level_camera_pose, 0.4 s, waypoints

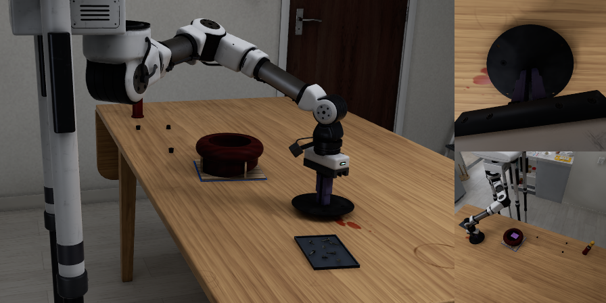R 251 556 1448, 0 100 0, -55 0 83, 7. Base. Camera 1347, 1 29 96, 100 -3 0
R563639612500600500445500583007 B500500500

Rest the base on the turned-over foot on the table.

R563640612500600500445500583000
